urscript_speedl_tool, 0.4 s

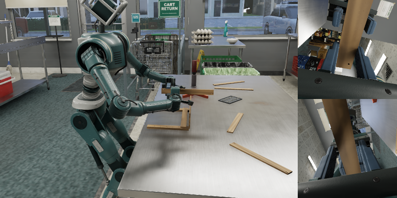R 146 460 1499, 14 0 99, 0 100 0, 42. L 102 459 1521, -14 0 -99, 0 -100 0, 30. Base. Camera 631, -1 32 95, 100 2 0

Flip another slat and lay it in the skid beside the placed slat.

speedl(in_tool([0.000, 0.000, -0.051, 0.00, 0.00, 0.00]), a=5) # right
rq_move(129) # right
speedl(in_tool([0.000, 0.000, 0.000, 0.00, 0.00, 0.00]), a=5) # left
rq_move(255) # left
set_base([0.000, 0.000, 0.000])
